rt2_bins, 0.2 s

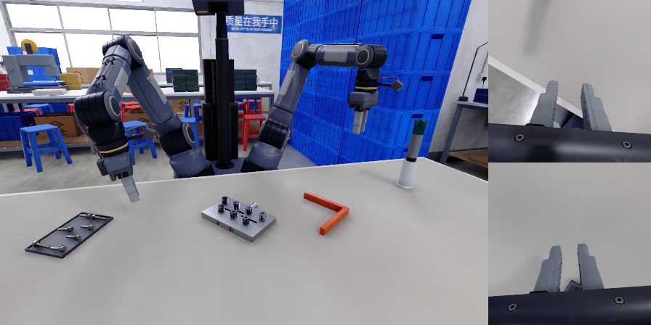R 428 -307 59, -3 18 -98, 98 17 0, 17. L 332 401 173, 1 0 -100, 50 -86 1, 25. Base. Camera 1046 -164 369, -91 22 -36, 23 97 0

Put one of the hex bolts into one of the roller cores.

0 128 101 128 162 132 93 215 128 128 128 128 128 128 196 128 128 128
